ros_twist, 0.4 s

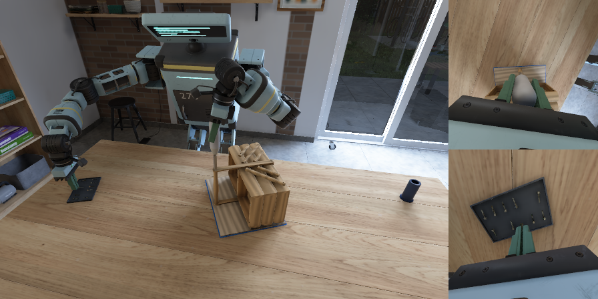R 594 -408 793, 1 0 -100, 96 27 1, 2. L 544 181 1077, 4 -26 -97, -99 -17 0, 34. Base. Camera 1213 364 1468, -82 -18 -54, -21 98 0

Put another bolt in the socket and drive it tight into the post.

right_twist: {linear: {x: 0.000, y: 0.000, z: 0.000}, angular: {x: 0.00, y: 0.00, z: 0.00}}
right_gripper: {position: 0.005}
left_twist: {linear: {x: 0.002, y: -0.001, z: -0.003}, angular: {x: 0.00, y: 0.00, z: 0.00}}
left_gripper: {position: 0.024}
cmd_vel: {linear: {x: 0.000, y: 0.000}, angular: {z: 0.000}}
